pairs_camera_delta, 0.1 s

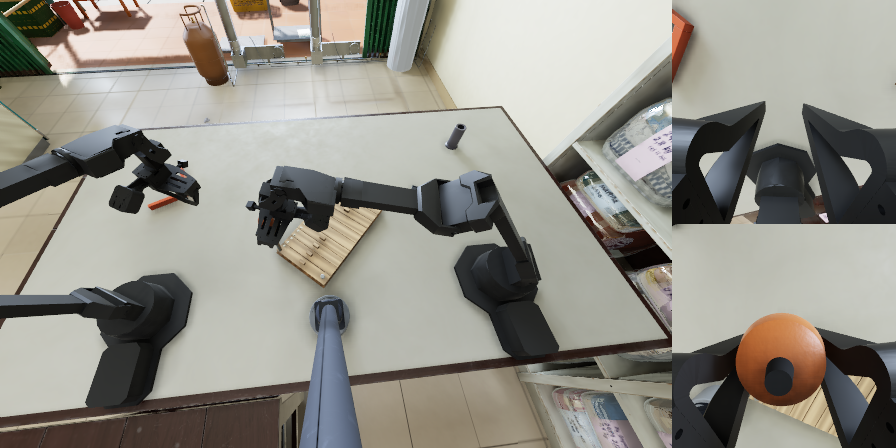R -161 16 581, -33 44 84, 13 -86 50, 38. L -385 -60 615, 0 49 87, 92 35 -19, 34. Head -6 60. Camera 652, 0 -50 -87

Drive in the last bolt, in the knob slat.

R: position x=+0 y=+0 z=+0 grip=-5 | L: position x=+0 y=+0 z=+0 rotation rx=+0.0 ry=+0.1 rz=+0.1 grip=-1
